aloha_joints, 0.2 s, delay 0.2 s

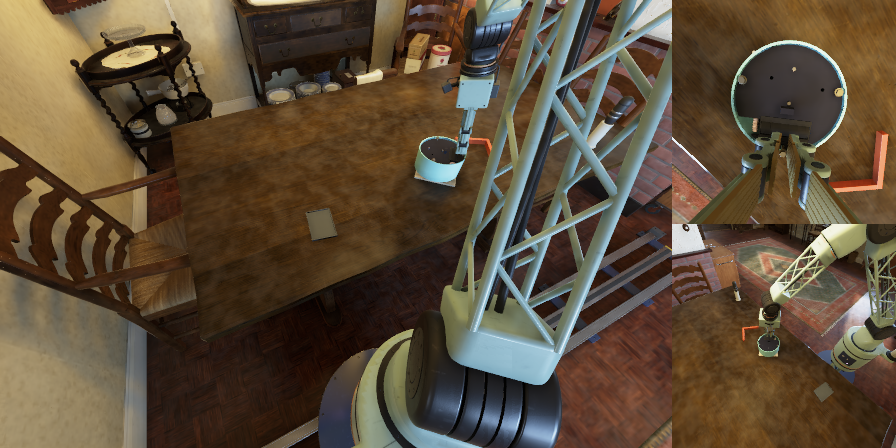R joints 39 34 107 -17 39 108, 570 -512 119, -10 -15 -98, 73 -69 3, 11. Torso joints 7. Base. Camera 48 180 670, 56 -25 -79, -41 -91 0
[0.676, 0.595, 1.864, -0.294, 0.675, 1.881, 0.06, 0.007, 0.000, 0.000, 0.000]

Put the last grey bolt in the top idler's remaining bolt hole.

[0.677, 0.596, 1.867, -0.296, 0.669, 1.882, 0.01, 0.007, 0.000, 0.000, 0.000]
